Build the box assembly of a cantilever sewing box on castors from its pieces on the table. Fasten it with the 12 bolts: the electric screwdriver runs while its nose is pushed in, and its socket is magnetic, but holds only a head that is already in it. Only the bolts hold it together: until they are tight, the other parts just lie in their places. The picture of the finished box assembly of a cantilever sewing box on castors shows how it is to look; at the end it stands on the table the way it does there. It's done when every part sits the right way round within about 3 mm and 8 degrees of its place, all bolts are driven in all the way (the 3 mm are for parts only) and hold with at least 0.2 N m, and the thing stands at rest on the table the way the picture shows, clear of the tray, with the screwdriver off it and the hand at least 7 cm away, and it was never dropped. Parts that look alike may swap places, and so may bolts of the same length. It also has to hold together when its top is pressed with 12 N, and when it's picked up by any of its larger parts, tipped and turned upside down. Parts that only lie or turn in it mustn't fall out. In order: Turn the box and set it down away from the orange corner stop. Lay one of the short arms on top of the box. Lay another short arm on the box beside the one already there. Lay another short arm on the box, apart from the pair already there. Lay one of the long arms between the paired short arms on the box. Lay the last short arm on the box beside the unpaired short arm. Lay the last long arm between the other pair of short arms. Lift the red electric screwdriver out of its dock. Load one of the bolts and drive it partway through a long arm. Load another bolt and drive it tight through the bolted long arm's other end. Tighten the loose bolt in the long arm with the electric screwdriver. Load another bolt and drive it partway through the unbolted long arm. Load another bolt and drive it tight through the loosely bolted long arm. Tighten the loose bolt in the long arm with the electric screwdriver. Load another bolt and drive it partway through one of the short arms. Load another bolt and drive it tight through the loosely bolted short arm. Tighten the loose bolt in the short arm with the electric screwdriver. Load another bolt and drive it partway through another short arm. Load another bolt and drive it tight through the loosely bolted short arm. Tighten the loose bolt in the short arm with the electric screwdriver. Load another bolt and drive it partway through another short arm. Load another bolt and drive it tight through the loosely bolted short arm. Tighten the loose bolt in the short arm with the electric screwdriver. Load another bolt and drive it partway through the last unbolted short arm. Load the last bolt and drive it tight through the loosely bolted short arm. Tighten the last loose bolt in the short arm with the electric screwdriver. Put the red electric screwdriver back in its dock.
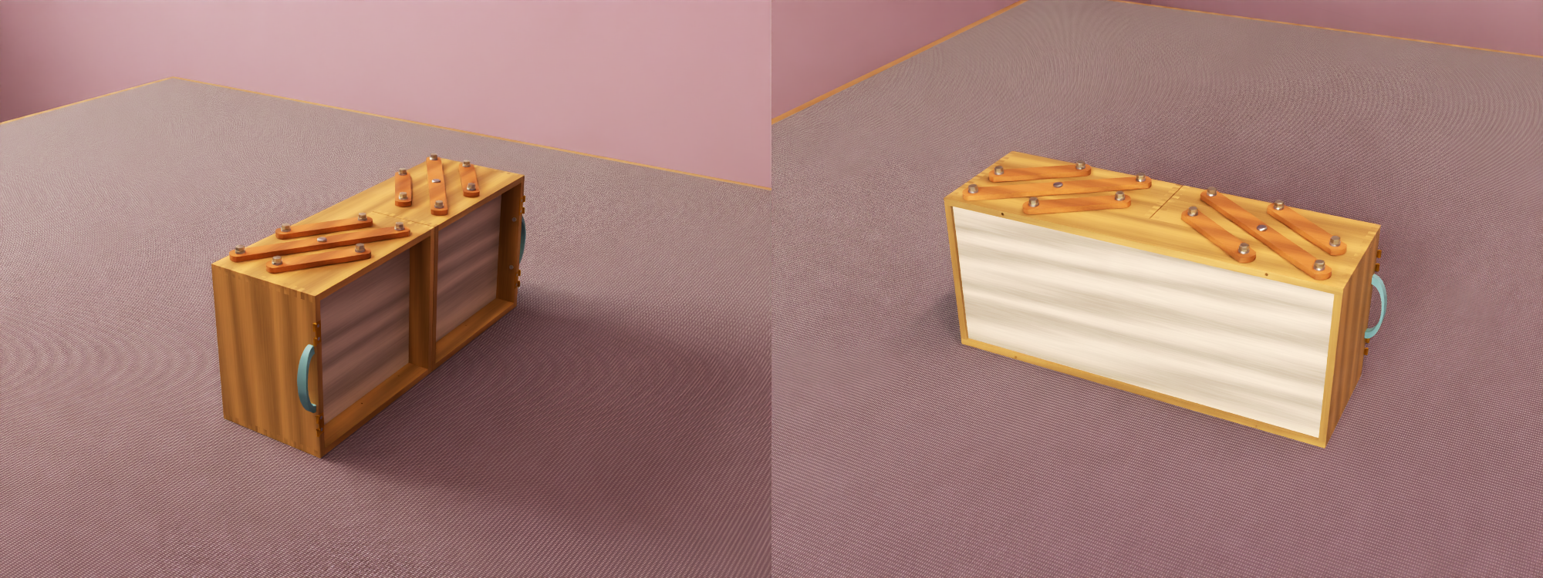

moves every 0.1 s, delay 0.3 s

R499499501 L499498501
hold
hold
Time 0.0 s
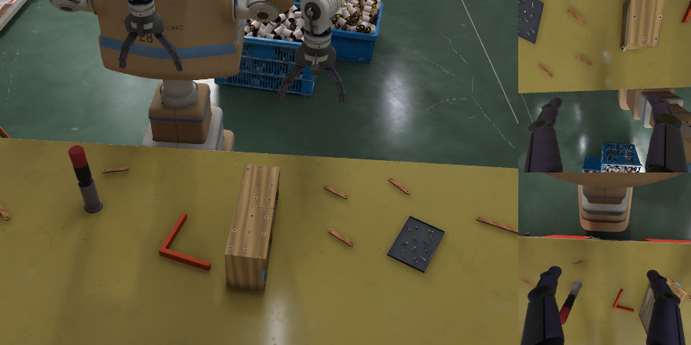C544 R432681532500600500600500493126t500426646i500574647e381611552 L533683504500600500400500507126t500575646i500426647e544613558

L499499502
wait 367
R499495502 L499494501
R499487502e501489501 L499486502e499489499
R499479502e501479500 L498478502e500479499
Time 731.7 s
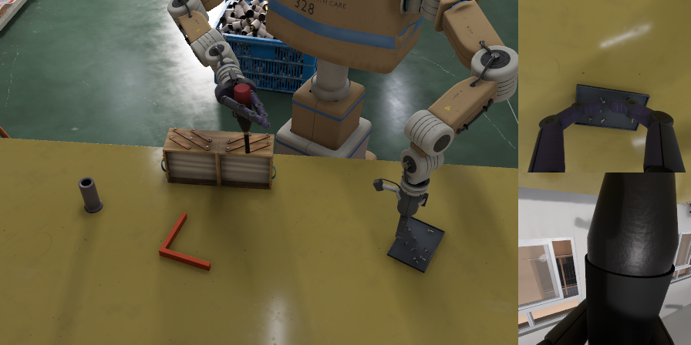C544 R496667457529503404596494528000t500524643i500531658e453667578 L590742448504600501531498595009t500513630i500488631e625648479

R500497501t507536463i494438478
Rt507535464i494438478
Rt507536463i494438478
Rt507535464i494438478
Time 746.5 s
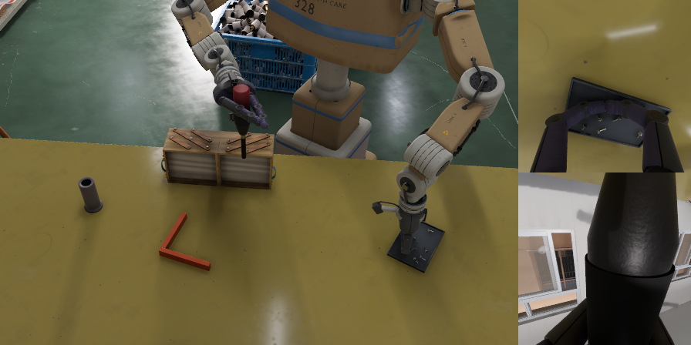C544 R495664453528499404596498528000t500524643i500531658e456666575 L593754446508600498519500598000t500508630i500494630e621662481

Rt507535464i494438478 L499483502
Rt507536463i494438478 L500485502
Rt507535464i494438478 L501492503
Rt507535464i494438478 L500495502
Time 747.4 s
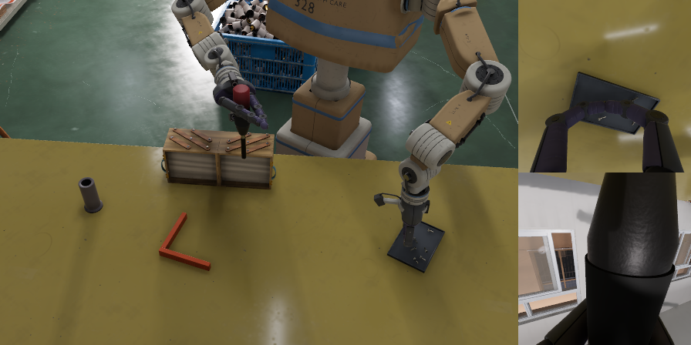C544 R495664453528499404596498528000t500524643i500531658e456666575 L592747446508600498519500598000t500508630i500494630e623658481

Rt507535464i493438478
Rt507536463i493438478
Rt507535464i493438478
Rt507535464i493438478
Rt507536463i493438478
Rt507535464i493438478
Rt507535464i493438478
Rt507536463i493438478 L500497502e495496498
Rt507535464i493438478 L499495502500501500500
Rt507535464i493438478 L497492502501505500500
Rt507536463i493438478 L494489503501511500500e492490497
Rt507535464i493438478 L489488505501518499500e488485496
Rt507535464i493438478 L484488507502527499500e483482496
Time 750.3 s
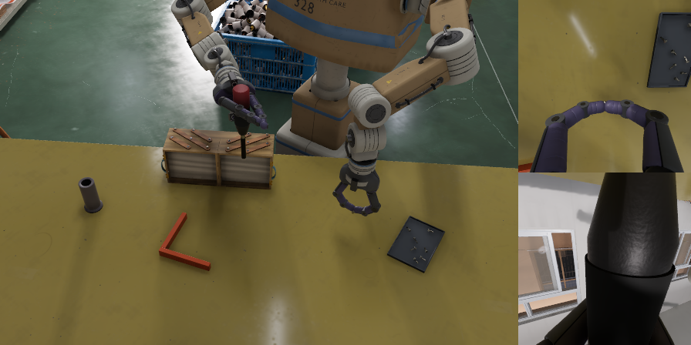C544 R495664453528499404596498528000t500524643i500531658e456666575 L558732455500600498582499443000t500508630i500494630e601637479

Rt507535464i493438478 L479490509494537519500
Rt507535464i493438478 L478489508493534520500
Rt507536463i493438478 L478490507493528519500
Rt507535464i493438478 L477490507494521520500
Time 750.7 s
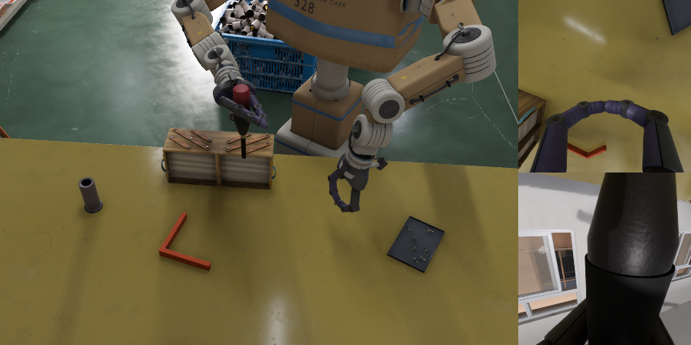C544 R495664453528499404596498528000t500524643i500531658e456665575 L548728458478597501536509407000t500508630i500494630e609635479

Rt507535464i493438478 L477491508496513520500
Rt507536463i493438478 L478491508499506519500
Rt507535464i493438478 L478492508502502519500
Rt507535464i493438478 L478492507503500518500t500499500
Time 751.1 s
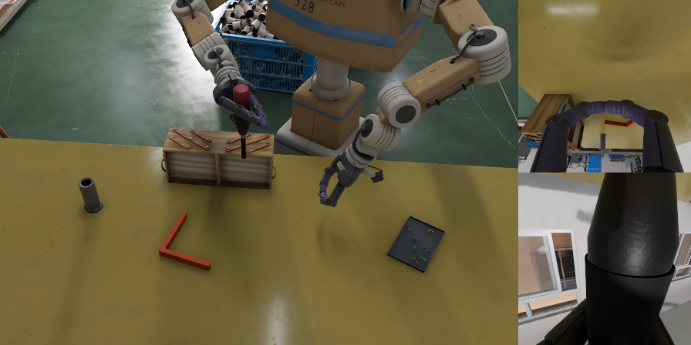C544 R495664453528499404596498528000t500524643i500531658e456665575 L538724460453588506493503400000t500508630i500494630e617637478

Rt507536463i493438478 L478492507503500518500
Rt507535464i493438478 L478493508503500519500
Rt507535464i493438478 L478494508503499519500
Rt507536463i493438478 L477493508503499519500
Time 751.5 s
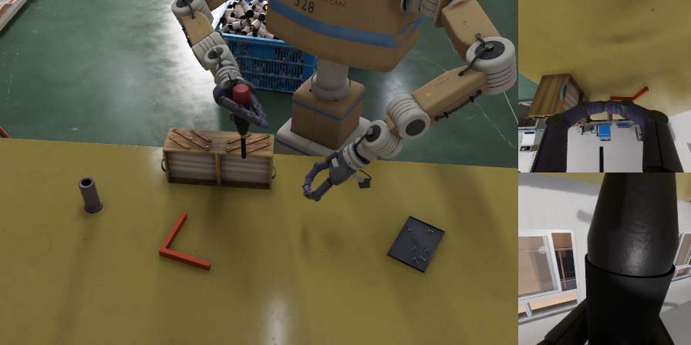C544 R495664453528499404596498528000t500524643i500531658e456665575 L528721463433573509486500401000t500507630i500494630e622644479

Rt507535464i493438478 L477492508503500519500
Rt507535464i493438478 L477492508503500519500
Rt507536463i493438478 L478492509503499518500
Rt507535464i493438478 L477492509503499518500
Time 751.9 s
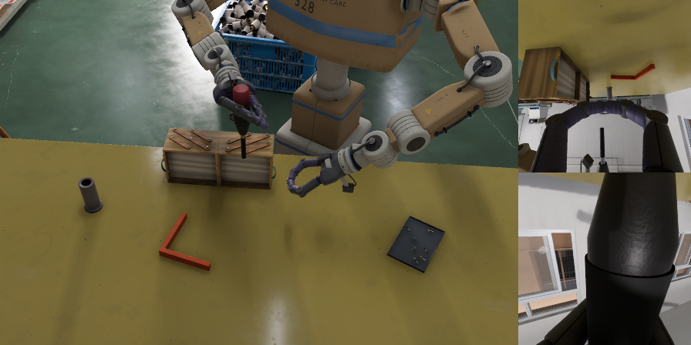C544 R495664453528499404596498528000t500524643i500531658e456665575 L518718465416553512486500401000t500507630i500494630e623653480

Rt507535464i493438478 L477491509503500519500
Rt507536463i493438478 L477492509503500518500
Rt507535464i493438478 L477493508503499516500
Rt507535464i493438478 L477494508503499514500
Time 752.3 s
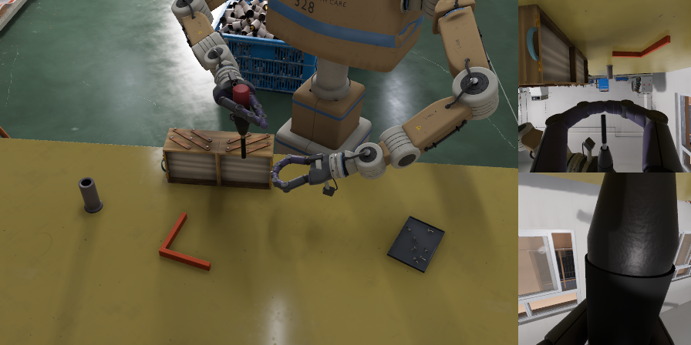C544 R495664453527499404596498527000t500524643i500531658e456665575 L508715468405530513486500401000t500507630i500494630e620664482

Rt507536463i493438478 L479495507502499511500
Rt507535464i493438478 L483496506501499506500
Rt507535464i493438478 L487497505500499503500
Rt507536463i493438478 L491497503
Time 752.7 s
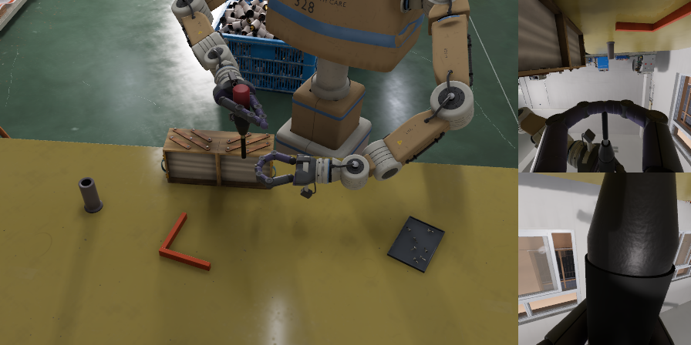C544 R495664453527499404596498527000t500524643i500531658e456665575 L498711471401506514486500401000t500507630i500494630e611676487

Rt507535464i493438478 L494498502
Rt507535464i493438478
Rt507536463i493438478 L500498502
Rt507535464i493438478
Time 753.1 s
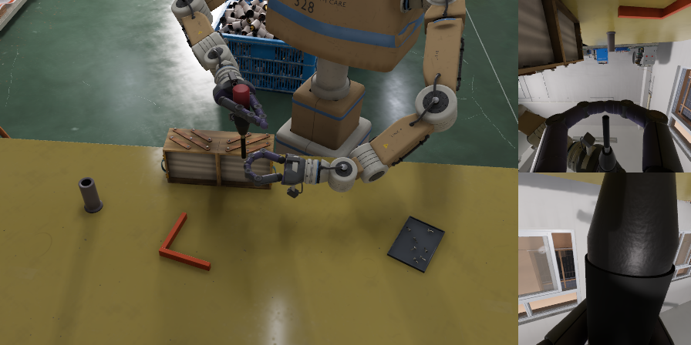C544 R495664454527499404596498528000t500524643i500531658e456665575 L492711472401500514486500401000t500507630i500494630e605680490

Rt507535464i493438478
Rt507536463i493438478
Rt507535464i493438478
Rt507535464i493438478
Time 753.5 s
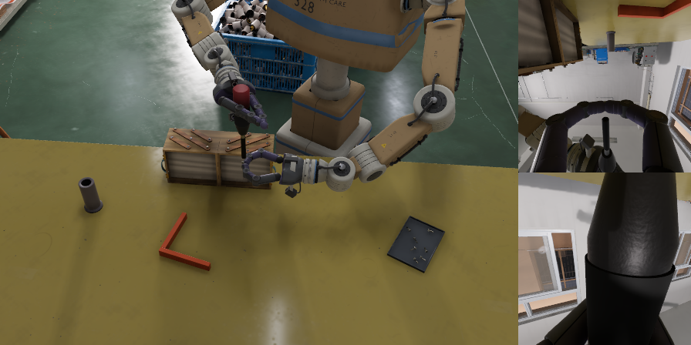C544 R495664454527499404596498528000t500524643i500531658e456665575 L491711472401500513487500401000t500507630i500494630e604680490

Rt507536463i493438478
Rt507535464i493438478
Rt507535464i493438478 L500498502500501500500
Rt507536463i493438478
Rt507535464i493438478
Rt507535464i493438478 L501498501
Rt507536463i493438478
Rt507535464i493438478
Rt507535464i493438478
Rt507536462i493438478
Rt507535464i493438478
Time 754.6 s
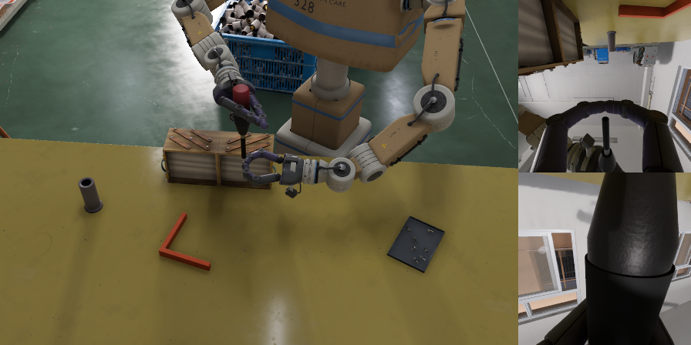C544 R495664454528499404596498528000t500524643i500531658e456665575 L492711472401500514486500401000t500507630i500494630e604679490

Rt507535464i493438478
Rt507536463i493438478
Rt507536463i493438478
Rt507536463i493438478
Rt507535464i493438478
Rt507536463i493438478 Lt500499499
Rt507535464i493438478
Rt507536463i493438478
Rt507535464i493438478
Rt507536463i493438478
Rt507535464i493438478
Rt507536462i493438478
Rt507535464i493438478
Rt507535464i493438478
Rt507535464i493438478
Rt507535464i493438478
Rt507536463i493438478
Rt507535464i493438478
Rt507536463i493438478
Rt507535464i493438478
Rt507536463i493438478
Rt507535464i493438478
Rt507536463i493438478
Rt507535464i493438478
Rt507536463i493438478
Rt507535464i493438478
Rt507536463i493438478
R500499502t507535464i493438478
R500501502501499501500t507536463i493438478
R501503502501498501500t507535464i493438478
R500503502t507536463i493438478
R500503502500499500500t507535464i493438478
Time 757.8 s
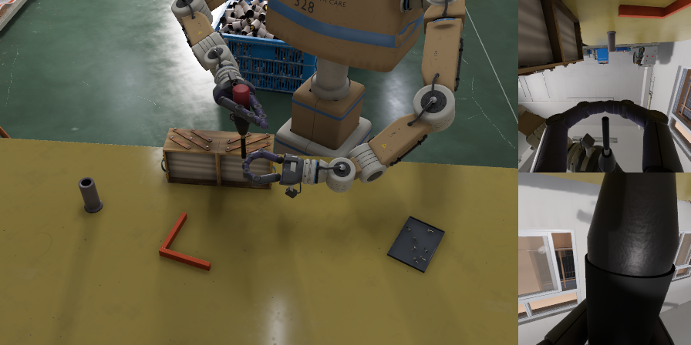C544 R495664454527499404596498528000t500524642i500531658e456665575 L492711472401500514486500401000t500507630i500494630e604679490

R500501502500499500500t507536463i493438478
R500500502t507535464i493438478
Rt507536463i493438478
Rt507535464i493438478
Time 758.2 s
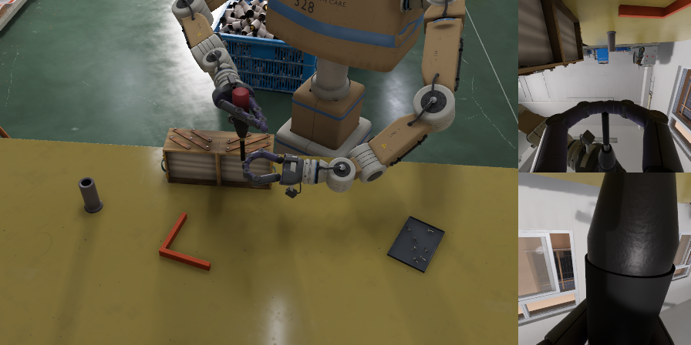C544 R495667454529499404596499529000t500524642i500531658e456666575 L492711472401500514486500401000t500507630i500494630e604679490

Rt507536463i493438478
Rt507535464i493438478
Rt507536463i493438478
Rt507535464i493438478
Rt507536463i493438478
Rt507535464i493438478
Rt507536463i493438478
Rt507535464i493438478
Rt507536463i493438478
Rt507535464i493438478
Rt507536463i493438478
Rt507535464i493438478
Rt507536463i493438478
Rt507535464i493438478
Rt507536463i493438478
Rt507535464i493438478
Rt507536463i493438478
Rt507535464i493438478
Rt507536463i493438478
Rt507535464i493438478
R501499502t507536463i493438478
Rt507535464i493438478
R501500501t507536463i493438478
R501499502501499500500t507535464i493438478
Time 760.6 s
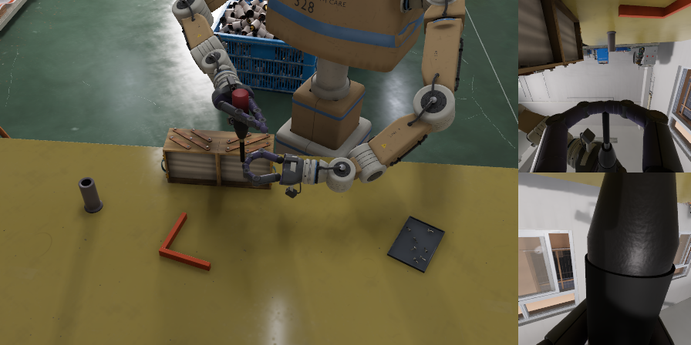C544 R495667454530499405595499530000t500524642i500531658e457666575 L492711472401500514486500401000t500507630i500494630e604679490

R502499502t507536463i493438478
R502499503501498500500t507535464i493438478
R503499503501496500500t507536463i493438478
R502498503501495500500t507535464i493438478
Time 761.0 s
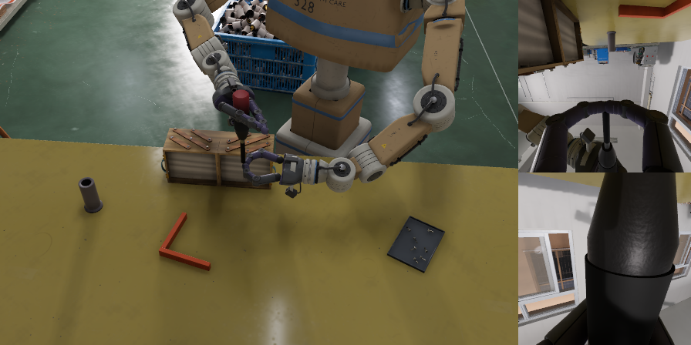C544 R496668454530499405595499530000t500524642i500531658e457667575 L492711472401500514486500401000t500507630i500494630e604679490

R501497502t507536463i493438478
R499498501500500500500t507535464i493438478
R498498501500503500500t507536463i493438478
R497498501501505500500t507535464i493438478
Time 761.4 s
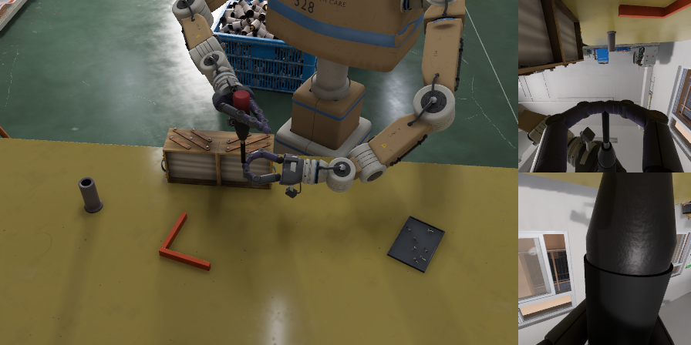C544 R497668454535499406594499535000t500524643i500531658e457666575 L492711472401500514486500401000t500507629i500494630e604679490

R497498501501507500500t507536463i493438478
R497499501501507500500t507535464i493438478
R498499501501505500500t507536463i493438478 L500498502
R499498502501503500500t507535464i493438478
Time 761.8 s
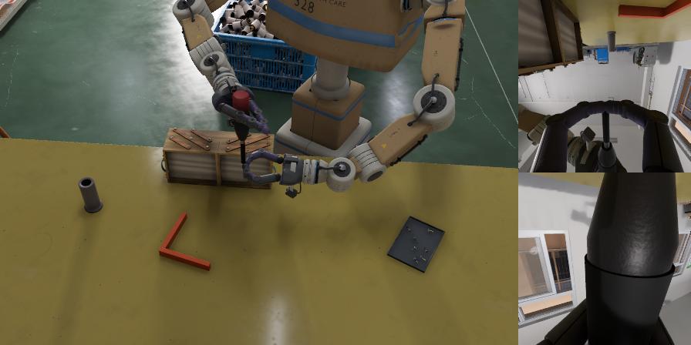C544 R496668454532499405595499532000t500524642i500531658e457667575 L492711472401500514486500401000t500508630i500494630e604679490

R500498503t507536463i493438478
R501498503500498500500t507535464i493438478
R502499502500496500500t507536463i493438478
R502499502501495500500t507535464i493438478
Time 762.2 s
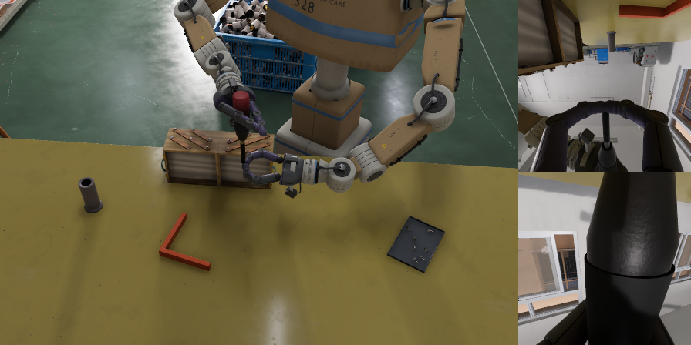C544 R495668453525499403597498525000t500524642i500531658e457668575 L492711472401500514486500401000t500508630i500494630e604680490

Rt507536463i493438478
R500498501t507535464i493438478
Rt507536463i493438478
R501497502t507535464i493438478
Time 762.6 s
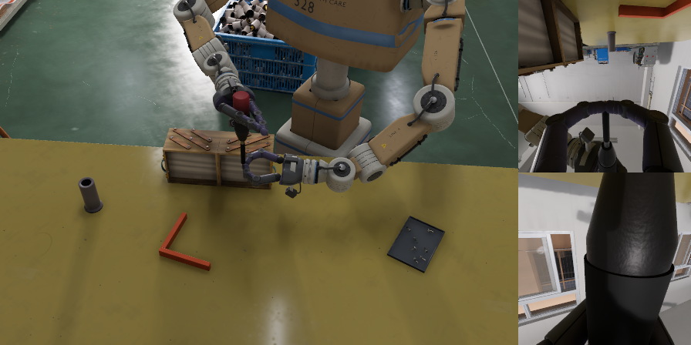C544 R496669454530499404596498530000t500524642i500531658e457667575 L492711472401500514486500401000t500508630i500494630e604680490

R500495503t507535463i493438478
R500493503t507535464i493438478
R500491502t507536463i493438478
R500490502t507535465i493438478
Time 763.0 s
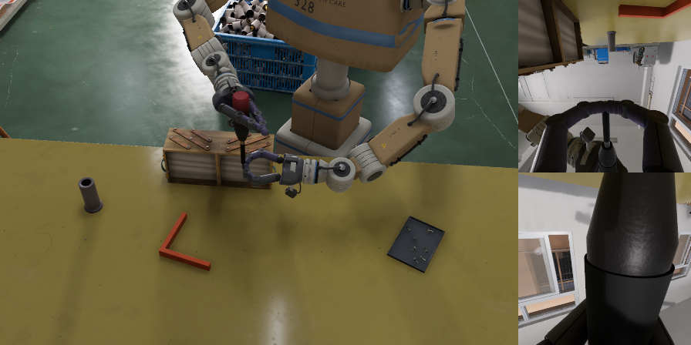C544 R496669453530499405595498530000t500524642i500531658e457667575 L492711472401500514486500401000t500508630i500494630e604680490

R500490502t507535463i493438478
R500492502t507535465i493438478 Li500502499
Rt507536463i493438478
Rt507535463i493438478
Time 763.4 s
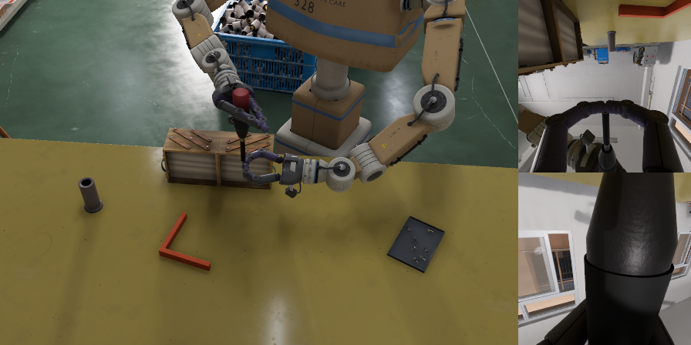C544 R496666454530499405595498530000t500524643i500531658e456666575 L491711472401500514486500401000t500507629i500495630e604679490

Rt507535465i493438478
Rt507535463i493438478
Rt507535465i493438478
Rt507535463i493438478
Rt507535463i493438478
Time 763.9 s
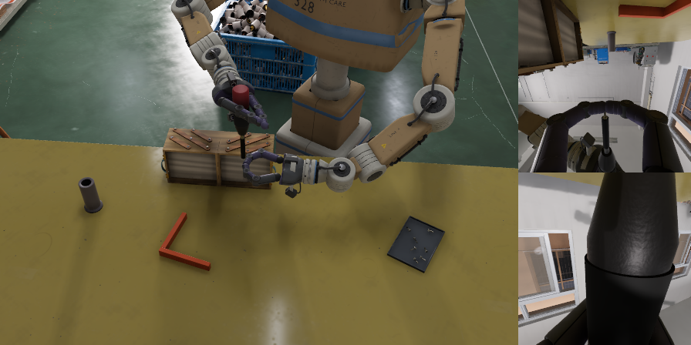C544 R496665454530499405595498530000t500524642i500531658e456665575 L491711472401500514486500401000t500507629i500496629e604679490

Rt507535465i493438478
Rt507535465i493438478
Rt507535463i493438478
Rt507535465i493438478
Rt507536463i493438478
Rt507535465i493438478
Rt507535463i493438478
Rt507535465i493438478
R500497502t507535463i493438478
Rt507535463i493438478
Rt507535465i493438478
Rt507535465i493438478
Rt507535463i493438478
Rt507535465i493438478
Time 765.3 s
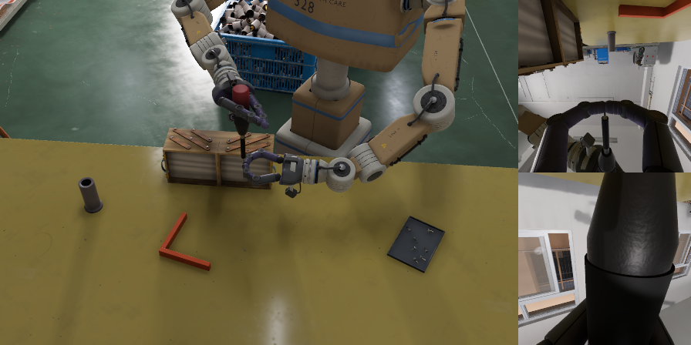C544 R496664454530499405595498530000t500524643i500531658e456665575 L491711472401500514486500401000t500507629i500496629e604679490

Rt507536463i493438478
Rt507535465i493438478
Rt507535463i493438478
Rt507535465i493438478
Rt507535463i493438478
Rt507535465i493438478
Rt507535463i493438478
Rt507535463i493438478
Rt507535465i493438478
